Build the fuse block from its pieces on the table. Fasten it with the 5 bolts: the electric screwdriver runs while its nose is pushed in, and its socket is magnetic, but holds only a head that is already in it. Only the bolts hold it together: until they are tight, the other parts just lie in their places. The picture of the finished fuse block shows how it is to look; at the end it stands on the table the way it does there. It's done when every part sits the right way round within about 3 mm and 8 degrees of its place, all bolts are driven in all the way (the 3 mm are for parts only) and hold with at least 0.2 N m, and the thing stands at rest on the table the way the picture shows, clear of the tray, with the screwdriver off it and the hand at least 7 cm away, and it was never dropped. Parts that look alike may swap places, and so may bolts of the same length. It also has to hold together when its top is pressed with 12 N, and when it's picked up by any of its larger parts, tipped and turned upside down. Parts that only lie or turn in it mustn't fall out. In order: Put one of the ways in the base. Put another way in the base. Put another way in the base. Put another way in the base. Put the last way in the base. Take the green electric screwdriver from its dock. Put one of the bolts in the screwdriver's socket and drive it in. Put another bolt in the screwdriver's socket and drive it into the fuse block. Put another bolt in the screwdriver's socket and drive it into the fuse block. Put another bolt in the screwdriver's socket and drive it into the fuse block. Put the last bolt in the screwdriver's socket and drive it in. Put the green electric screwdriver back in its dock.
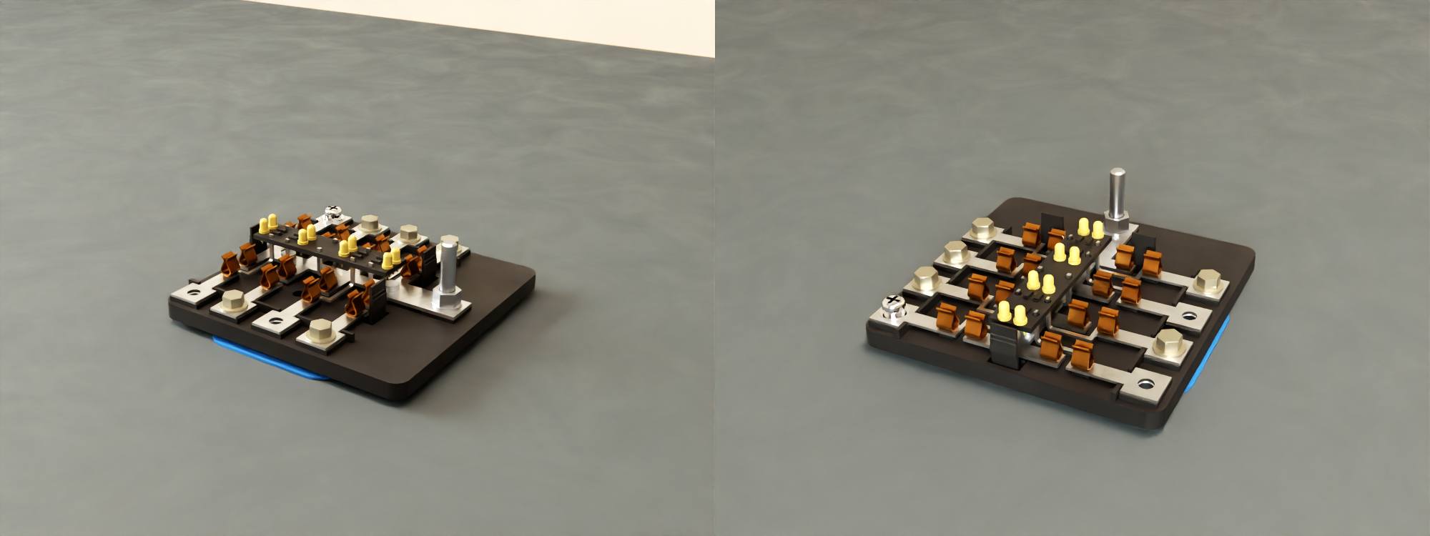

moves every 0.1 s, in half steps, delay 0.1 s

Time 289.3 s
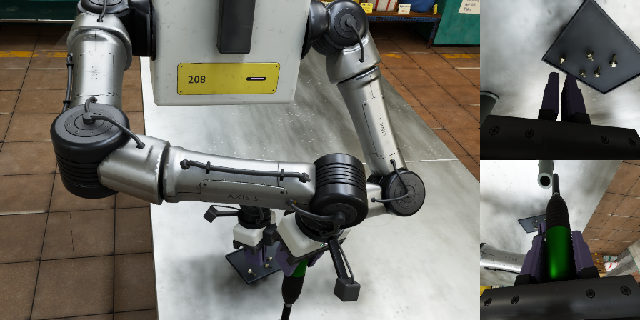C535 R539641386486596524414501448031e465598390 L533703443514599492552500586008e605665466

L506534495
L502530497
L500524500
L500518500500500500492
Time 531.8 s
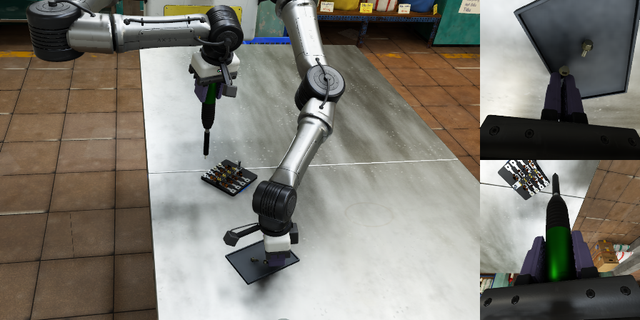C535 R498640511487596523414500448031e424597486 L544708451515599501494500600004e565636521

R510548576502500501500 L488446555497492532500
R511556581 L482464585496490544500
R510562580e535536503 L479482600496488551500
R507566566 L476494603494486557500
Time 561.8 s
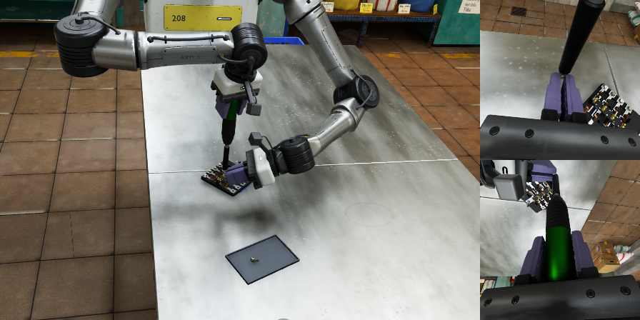C535 R511644502486596523414500448030e436606487 L513690501409541494493500600004e602662570

hold
hold
hold
hold
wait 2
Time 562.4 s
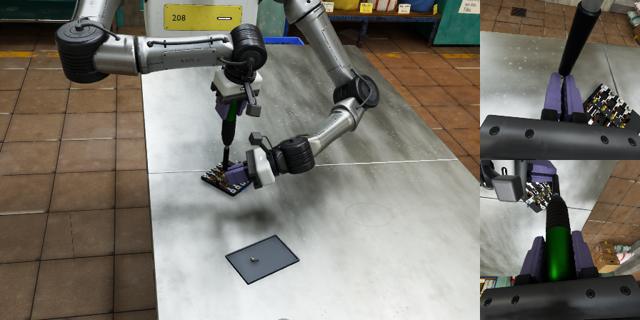C535 R511645503486596524414500448031e436607487 L513690501409541493493500600004e602662570

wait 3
L500500500500500500514
R500498500 L500500500500500500511
hold
R500496500
hold
R501494498
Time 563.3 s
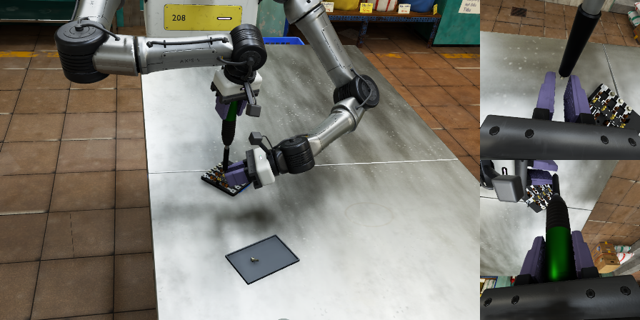C535 R511645503486596524414501448031e436607487 L513690501409541493493500600015e602662570

hold
L501500498
hold
hold
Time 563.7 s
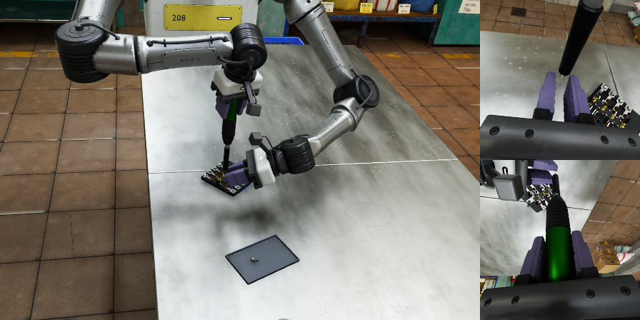C535 R511644503486596524414501448031e436607487 L513690501409541493493500600015e602662570

R500496500
R500488500
R500482500
R500480500
R500482500
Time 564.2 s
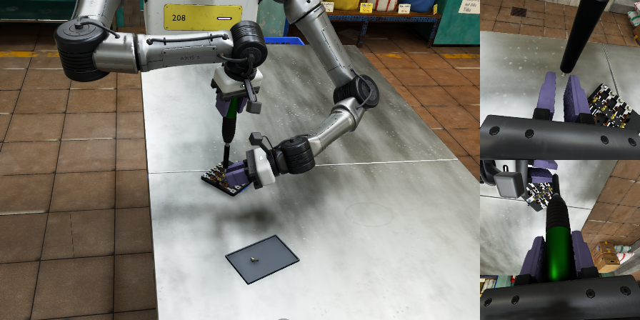C535 R511642503486596524414501448031e436605487 L513690501409541493493500600015e602662570

hold
R501494498
hold
hold
Re502534504 Le494510505
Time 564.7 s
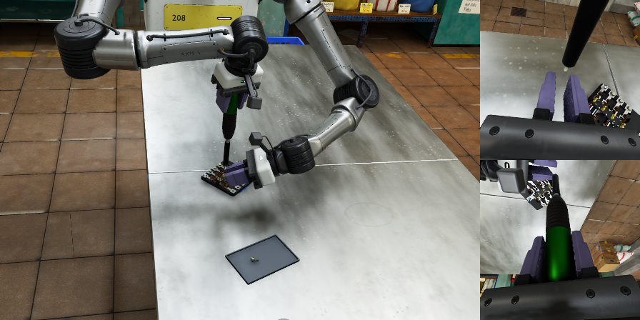C535 R511640503486596524414501448031e436604487 L513690501409541494493500600015e602662570

hold
hold
hold
hold
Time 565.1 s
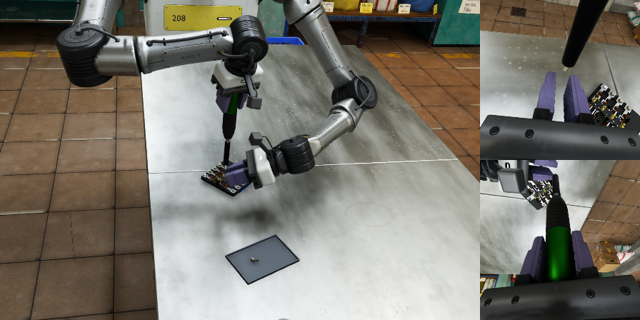C535 R511640503486596524414501448031e437609487 L513690501409541494493500600015e602663571

hold
hold
hold
hold
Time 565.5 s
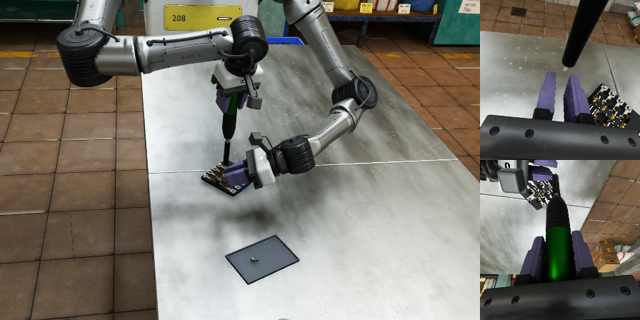C535 R511640503486596524414501448031e437609487 L513690501409541494493500600015e602663571

hold
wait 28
L502500501
L509502504
L523504509499496502500
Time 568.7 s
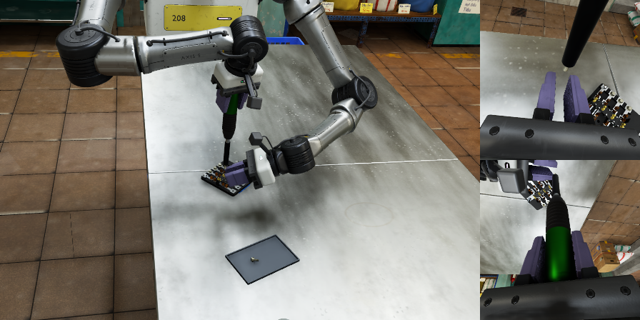C535 R511640503486596524414501448031e437609487 L513690501409541494493500600015e602663571

L541506514499492502500
R502500504 L557510520500490503500
R506504512e503494500 L569512527500486503500
R516512523e511484498 L575514528500482503500
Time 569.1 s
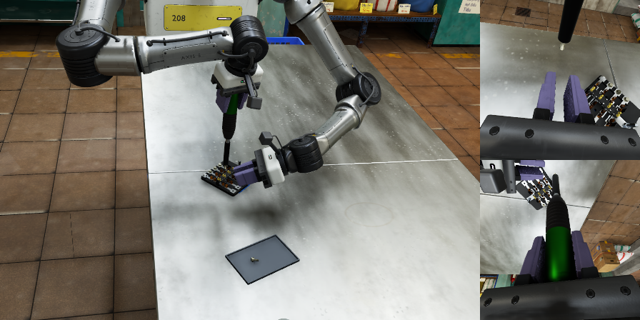C535 R511640503486596524414501448031e437609487 L523691504409539488487500599015e608662580

R526520540e523472499 L579514531499480502500
R535530554e536474501 L579514531499480502500
R545536568 L579512531499480504500
R549546576 L575514528499480504500
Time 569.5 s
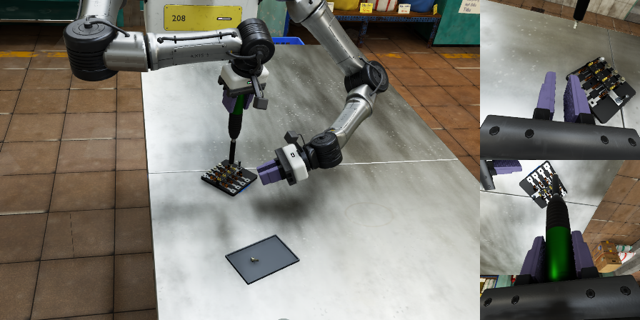C535 R517646512486596523414500448031e444605488 L539694510411538475473500596015e616658595

R551550577 L568510526499484502500
R544556565 L554508521499490502500
R531560546 L536506511499494502500
R518556527498500499500 L521504505
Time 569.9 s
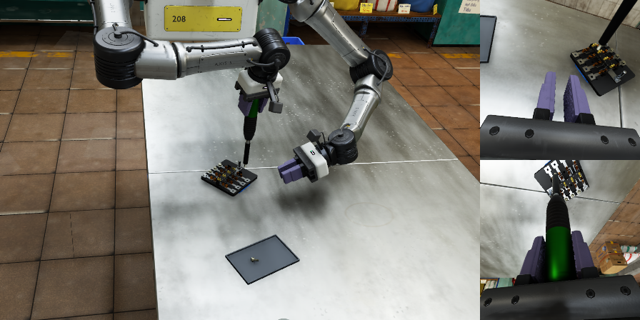C535 R525655525486596523414500448031e454611490 L550696515413536467464500593015e619655603

R506542512
R500526503
L500500500
hold
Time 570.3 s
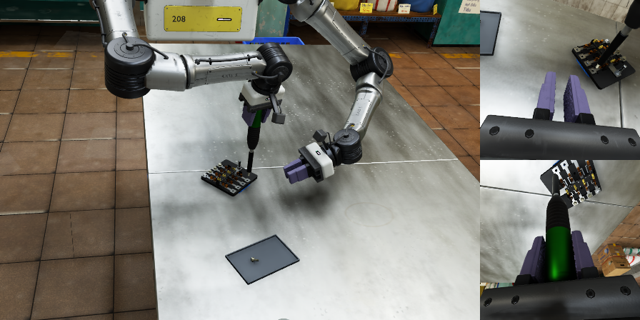C535 R528665529487596523414500448031e457616492 L553696516413536466463500593015e619655605

hold
hold
hold
hold
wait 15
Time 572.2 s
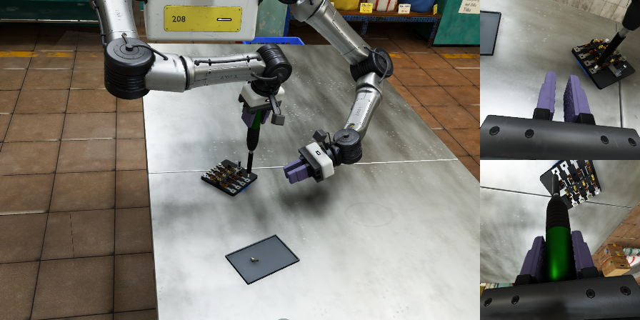C535 R528665529487596523414500448031e457617492 L553697516413536466463500593015e619654605

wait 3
R500502500
R500508500
R500512500
R500512500
hold
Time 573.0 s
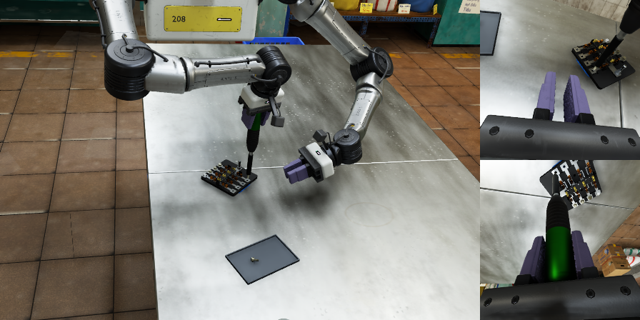C535 R528667529487596523414500448031e457618493 L553697516413536466463500593015e619654605

R500502500
hold
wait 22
R498498499
R498500499
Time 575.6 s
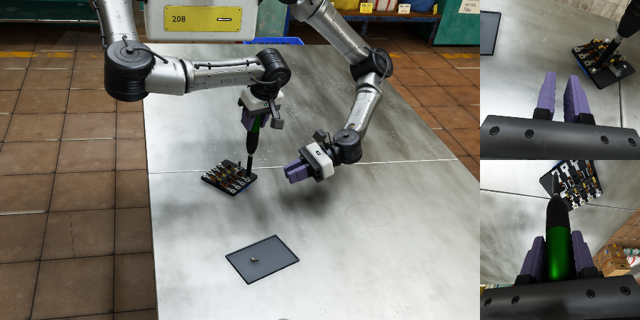C535 R527668529487596523414500448031e457618493 L553697516413536466463500593015e619654605

hold
R501502498
R501504498
hold
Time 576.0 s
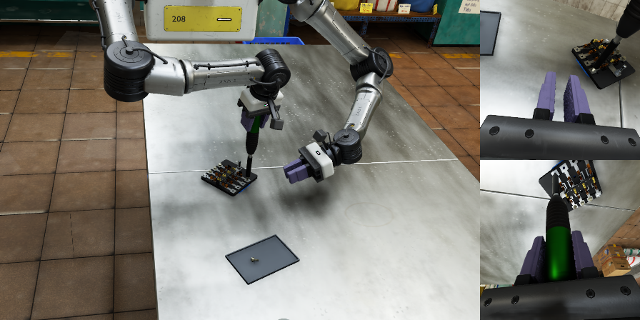C535 R527668529487596523414500448031e456619493 L553696516413536466463500593015e619654605

hold
hold
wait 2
Re495526507
hold
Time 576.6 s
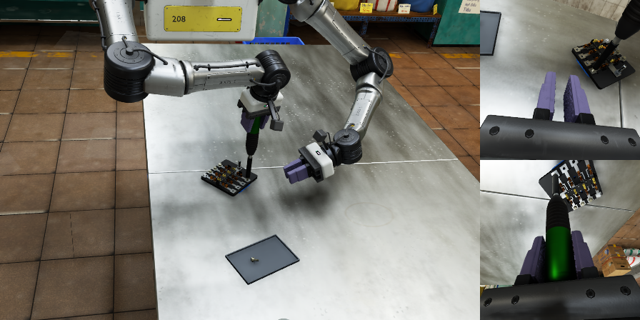C535 R527669529487596523414500448031e456619493 L553697516413536466463500593015e619654605

hold
R500500500
hold
hold
